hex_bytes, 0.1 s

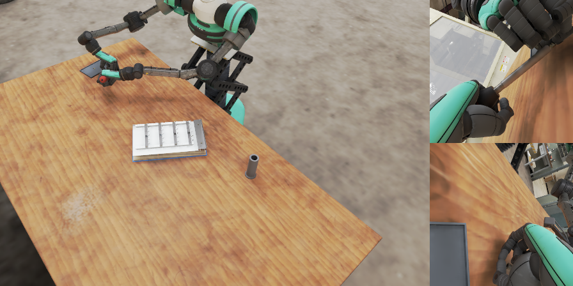R -488 1110 1470, 4 91 -40, 99 1 12, 0, tips 18 40 106, 19 52 108, 7 44 65, -10 42 58, -22 41 52. L -508 1083 1329, -58 74 -35, 81 46 -37, 0, tips 35 -64 103, 20 -38 67, 5 -36 67, -9 -33 64, -22 -31 61. Base. Camera 1115, 4 74 67, 100 -6 0

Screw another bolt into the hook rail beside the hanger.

8018057FA800800800FFF80080080080080080080080080080180B7EC8008008008178037FF800800800FFF800800800800800800800800800800800800800800800800800800
